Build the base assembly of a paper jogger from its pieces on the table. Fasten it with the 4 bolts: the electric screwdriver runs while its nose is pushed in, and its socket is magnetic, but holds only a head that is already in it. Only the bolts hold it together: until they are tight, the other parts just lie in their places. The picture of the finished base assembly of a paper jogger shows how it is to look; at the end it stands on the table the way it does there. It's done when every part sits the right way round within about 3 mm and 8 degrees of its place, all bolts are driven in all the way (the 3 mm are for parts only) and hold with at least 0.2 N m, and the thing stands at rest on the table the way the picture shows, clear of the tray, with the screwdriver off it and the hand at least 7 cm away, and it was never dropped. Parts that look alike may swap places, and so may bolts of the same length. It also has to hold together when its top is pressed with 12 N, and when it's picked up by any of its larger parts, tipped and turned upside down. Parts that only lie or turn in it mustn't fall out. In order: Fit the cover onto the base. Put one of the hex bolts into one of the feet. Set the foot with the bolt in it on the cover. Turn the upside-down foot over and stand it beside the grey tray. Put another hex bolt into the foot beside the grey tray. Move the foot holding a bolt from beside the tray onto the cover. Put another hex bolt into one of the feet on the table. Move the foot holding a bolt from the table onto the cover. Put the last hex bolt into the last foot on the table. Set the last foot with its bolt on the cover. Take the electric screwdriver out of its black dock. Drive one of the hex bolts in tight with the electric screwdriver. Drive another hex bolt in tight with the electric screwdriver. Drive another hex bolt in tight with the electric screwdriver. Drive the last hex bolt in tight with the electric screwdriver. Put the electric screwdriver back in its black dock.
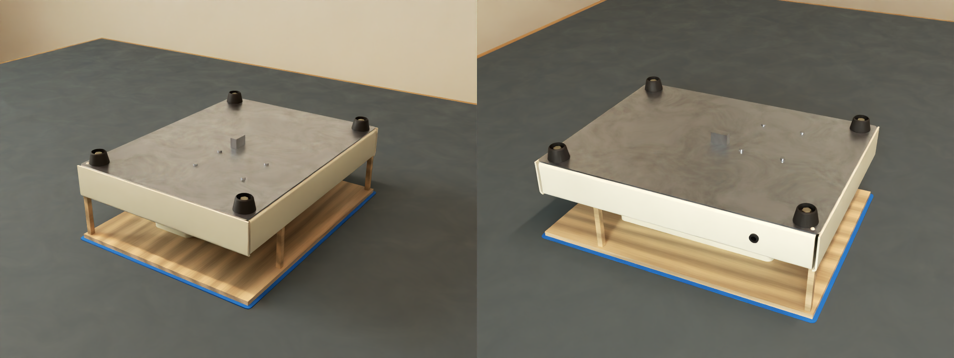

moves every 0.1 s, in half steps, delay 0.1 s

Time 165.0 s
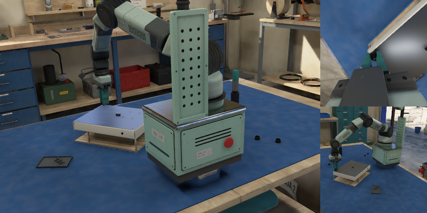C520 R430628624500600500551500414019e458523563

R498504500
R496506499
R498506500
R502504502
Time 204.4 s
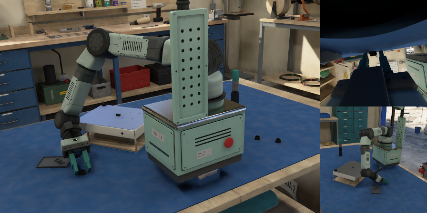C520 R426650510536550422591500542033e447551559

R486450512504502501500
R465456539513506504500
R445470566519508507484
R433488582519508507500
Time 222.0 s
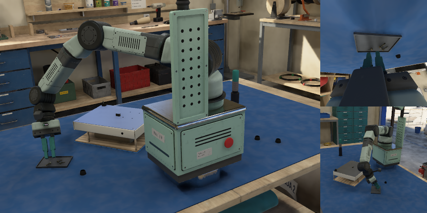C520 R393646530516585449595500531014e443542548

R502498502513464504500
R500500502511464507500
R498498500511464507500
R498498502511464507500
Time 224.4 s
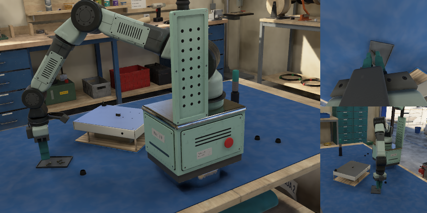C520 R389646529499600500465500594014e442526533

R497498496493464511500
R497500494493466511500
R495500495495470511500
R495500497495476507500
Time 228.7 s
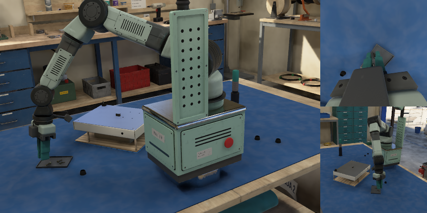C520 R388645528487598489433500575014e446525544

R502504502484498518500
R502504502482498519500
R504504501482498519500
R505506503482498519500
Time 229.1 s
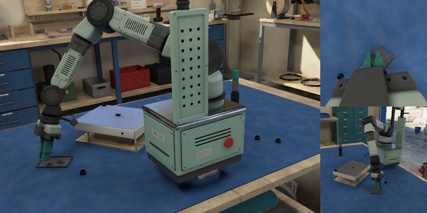C520 R388646528476595479432500574014e451527554

R503504504484496518500
R503504504484498516500
R504502501484498516500
R504502501484498516500
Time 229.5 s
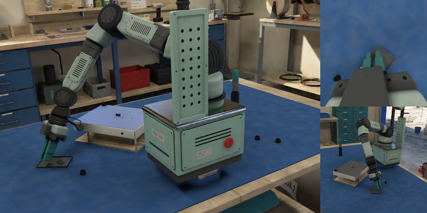C520 R389647528464587466431500572014e457533567

R504502501484498516500
R504504501484498516500
R505504503482498519500
R505504503484498516500
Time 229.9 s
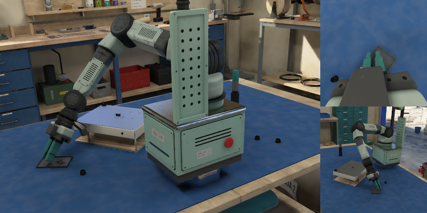C520 R389648529454577455430500571014e466543580

R502504502487498512500
R500508500493498507500
R500510500
R500510500
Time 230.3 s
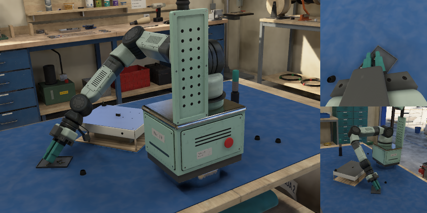C520 R390649529449570449429500570014e475556588

R500510502
R500508500
hold
hold
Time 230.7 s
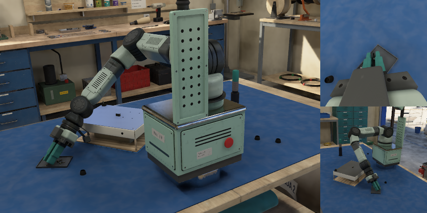C520 R390651529449569449429500570014e476558588

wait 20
R500502500500500500487
hold
hold
hold
hold
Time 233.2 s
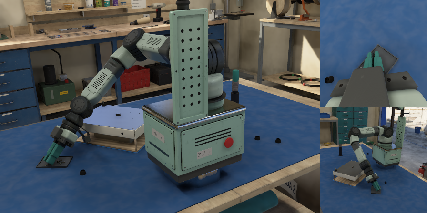C520 R390651529449569449429500570008e476558588

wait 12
R500500500
R500488500
R500470500504500497500
R505466495511502488500
R511474490519502479500
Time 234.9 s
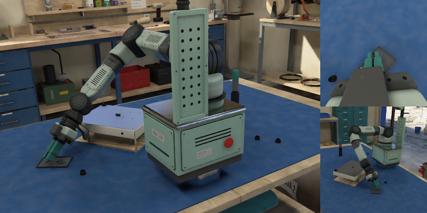C520 R390647529450571450429500570008e475554588

R518484487525502476500
R524494485525502474500
R528498482526504472500
R528500482526504472500
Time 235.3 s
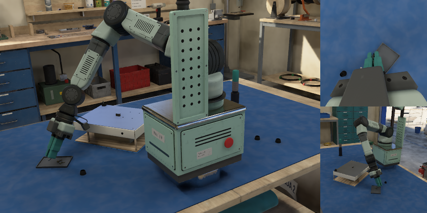C520 R395644526464586465430500572008e462531572

R526500480525502474500
R526500480526502472500
R526500480526504472500
R525502478524504472500
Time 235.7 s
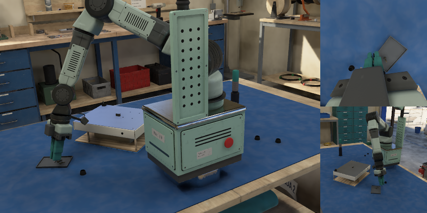C520 R400644522481597483432499573008e452518547

R525504478524502472500
R527504478526502472500
R527504478526502472500
R526502480524502472500
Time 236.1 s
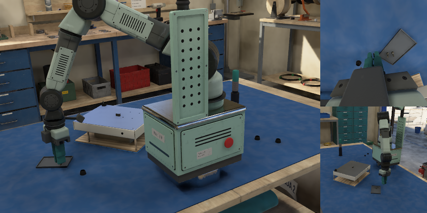C520 R405644518498600499433499574008e446515526

R525502478524502472500
R527502478524502472500
R529502478524504472500
R528502480522504473500
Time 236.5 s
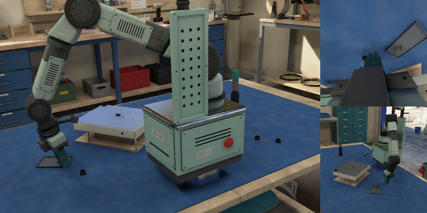C520 R412645513521596520435499576008e443519511

R526502480522502473500
R524500483521502475500
R518500485518502481500
R515500490512502486500
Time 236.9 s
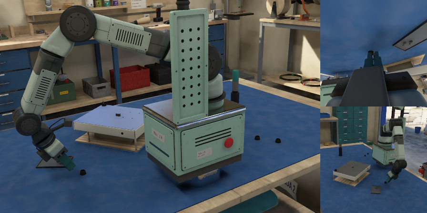C520 R417645509537587533436499577008e440527501

R509500495507500491500
hold
hold
hold
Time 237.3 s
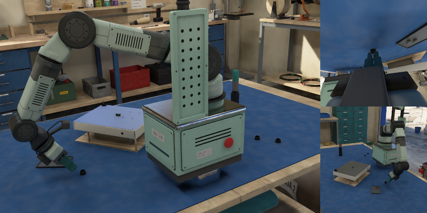C520 R419645508543582538436498577008e439530497

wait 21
R504502501
R507504505
R509506507
R509504505
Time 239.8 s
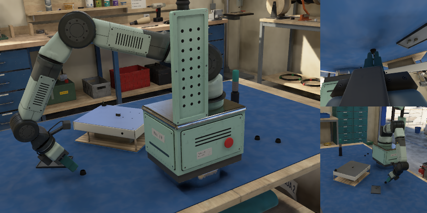C520 R419645508543582538436498577008e439530497

R509504505
R509504507
R509504507
R509504507
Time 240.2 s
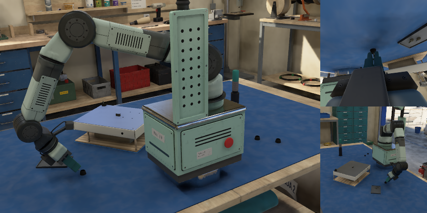C520 R421646510543582538436498577008e439530498

R509504507
R507506505
R505508503
R502508502
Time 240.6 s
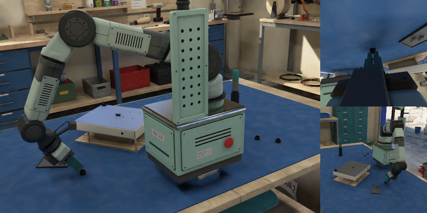C520 R423647511543582538436498577008e439529498

R502508500
R500508500
R500506500
R500504498
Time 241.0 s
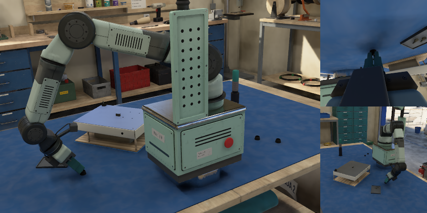C520 R423649511543582538436498577008e439531498

R500500500
hold
hold
hold
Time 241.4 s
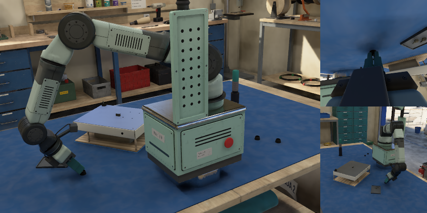C520 R423649511543582538436498577008e439531498

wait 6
R498500500
R498502500
R498502498
R499502496
R501502496500500500500
R503502495
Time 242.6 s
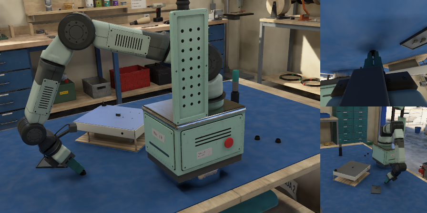C520 R423649511543582538436498577008e439531498

R504502499
R504502501
R505500503
R501500504
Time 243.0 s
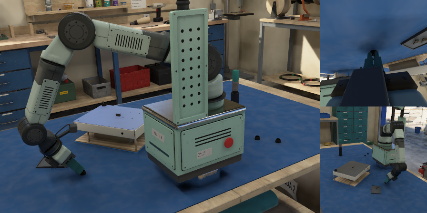C520 R424649511543582538436498577008e439531498

R497500505
R496502503
R498502498
hold
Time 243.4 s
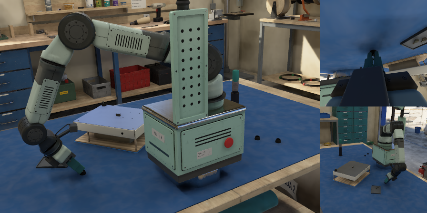C520 R423649512544582538436499577008e439531499

hold
R500502498
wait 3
R500500500
hold
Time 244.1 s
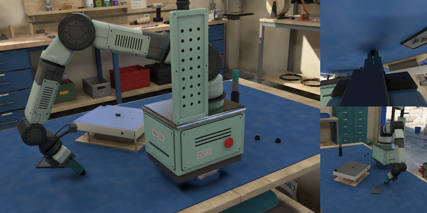C520 R423649511544582538436498577008e439531498

hold
hold
Re498502514
hold
hold
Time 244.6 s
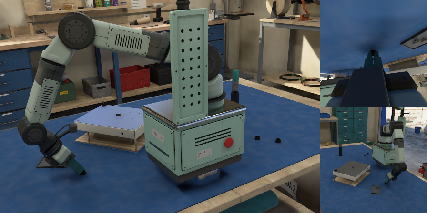C520 R423649511543582538436498577008e438531499

hold
R500502500
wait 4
R500502498
R500502500
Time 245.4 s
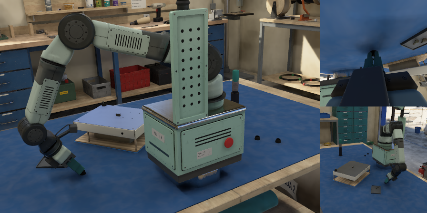C520 R423650511543582538436498577008e438532500

hold
hold
hold
hold
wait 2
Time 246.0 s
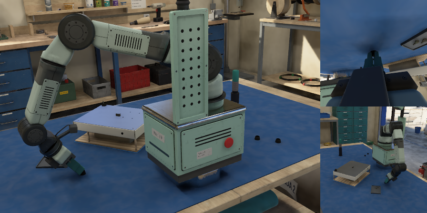C520 R423650511543582538436498577008e438532500

R500500500500500500524
hold
hold
hold
hold
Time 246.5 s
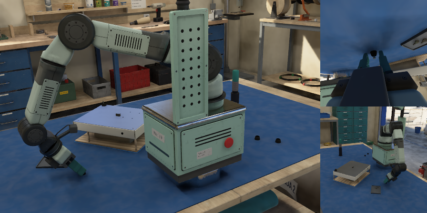C520 R423650511543582538436498577032e438532500

R500502500497500505500
R502502500491500509500
R502504500486500516500
R502506500481500523500
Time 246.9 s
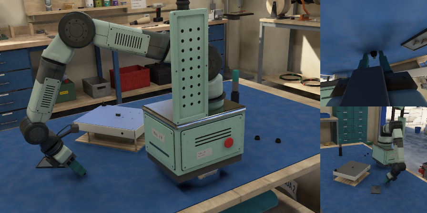C520 R424650511541584535436499577032e439530501

R500506502478500527500
R501506504476500528500
R500506502476500528500
R500506502476500528500
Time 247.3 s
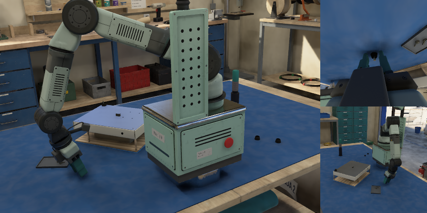C520 R424652512524595521436499577032e441521508

R500504500479500525500
R502504500481500523500
R500502500484500518500
R500500500489500512500
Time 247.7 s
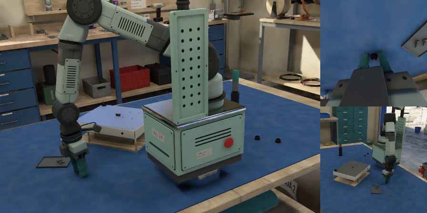C520 R424653512506600505436500577032e444516515

R500500500495500507500
hold
hold
R500500500500500500483
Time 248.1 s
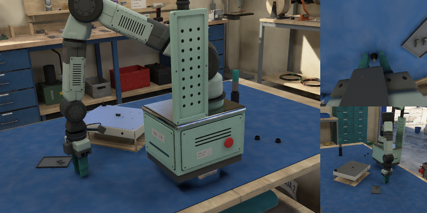C520 R424653512500600500436500577032e445515517

hold
hold
hold
hold
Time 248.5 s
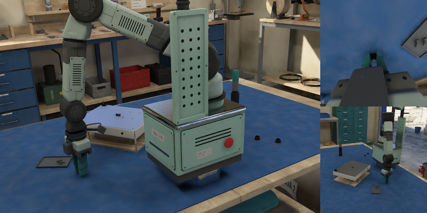C520 R424653512500600500436500577019e445515517

R500500500500500500495
hold
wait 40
R498488500
R498464502
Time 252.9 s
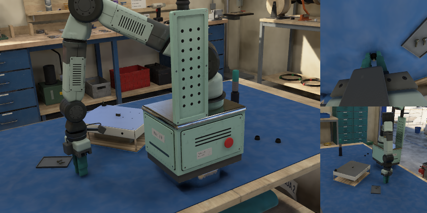C520 R424653512500600500436500577019e445515517

R497440508500498500500
R495424523500496500500
R491414538500496500500
R490416548500496498500
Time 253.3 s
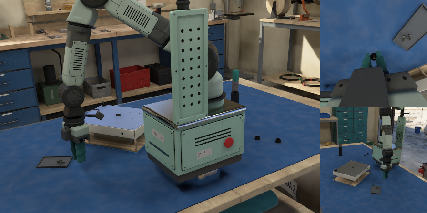C520 R423639515499600500435499576019e451506522

R489418554500494498500
R486416556498494500500
R480420563500494500500
R479430569500494500500
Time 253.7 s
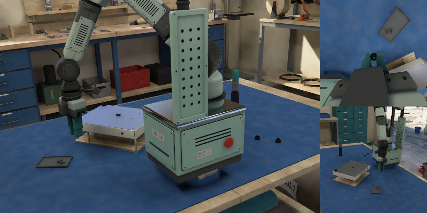C520 R420621527499600500432500573019e463495534

R479446580500494500500
R478466592500496500500
R479486600500496500500
R481504599500494500500
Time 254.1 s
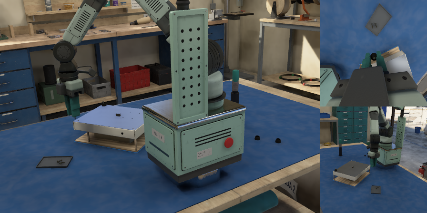C520 R415610545500600500429500571019e471492544

R481520596500494500500
R479528594500494500500
R480532590502496500500
R485534581502496500500
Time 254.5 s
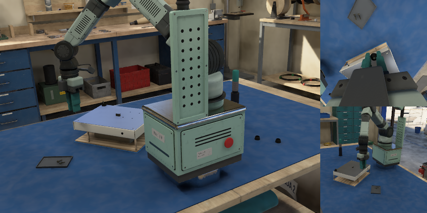C520 R411615566500600499426501567019e471500556

R487530566
R491524550500496502500
R494516533
R496506515
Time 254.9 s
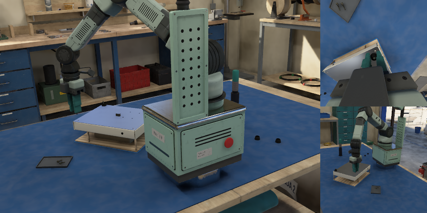C520 R408621579500600500424500565019e469509564

R498500502
R500500500
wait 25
R502510500
R502524498
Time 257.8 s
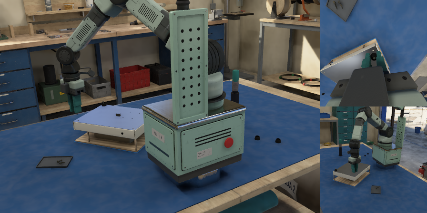C520 R408621580499600500424500565019e469510565

R502530498
R500528498
R500518500
R500512500
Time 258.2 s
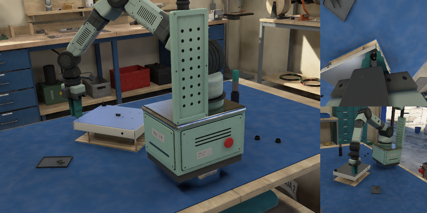C520 R408626579500600500424500565019e467513566

R500506502
R500504502
R500504500
R500504498
